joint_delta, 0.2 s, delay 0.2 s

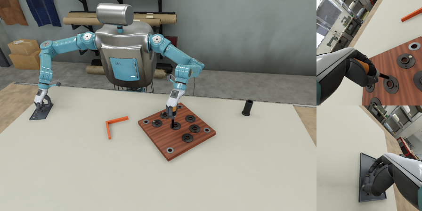R joints 68 79 -67 110 48 -56 58, 543 -423 767, 1 1 -100, 97 -25 0, 9, tips 18 30 107, 18 63 108, 7 44 74. L joints 66 59 -30 92 67 -77 -4, 614 403 887, 4 7 -100, -94 34 -1, 21, tips 15 -22 125, 24 -59 126, 7 -57 126. Torso joints 164. Base. Camera 1351 481 1550, -76 -16 -63, -18 98 -3

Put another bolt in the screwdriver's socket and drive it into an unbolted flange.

R488494495492485513508501t500500500i500499500m500500500 L504498499496502494499485t502485497i498510496m500502499 B500500500
